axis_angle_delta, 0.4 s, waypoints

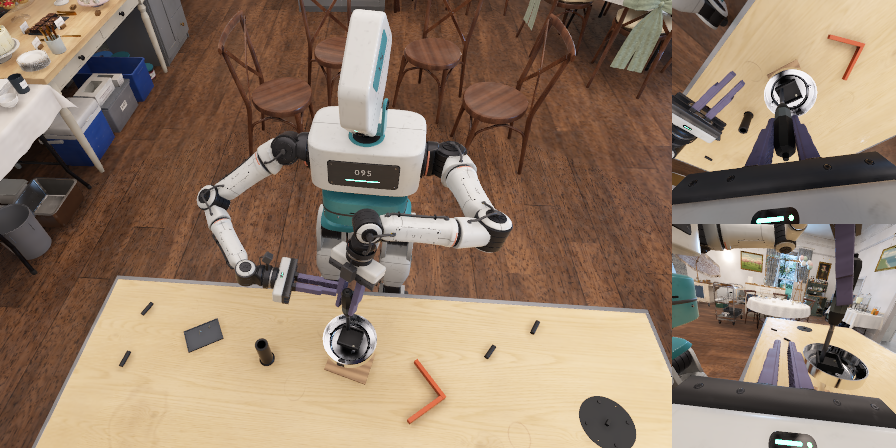R 393 -55 973, -1 99 -12, 100 1 0, 14. L 494 -2 1069, 26 -15 -95, 50 87 0, 30. Base. Camera 1000 79 2026, -62 -12 -77, -15 99 -3

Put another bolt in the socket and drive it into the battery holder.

right position: 0.0 0.0 0.0
left position: 0.0 0.0 -0.2; gripper: 0.0
base: 0.0 0.0 0.0
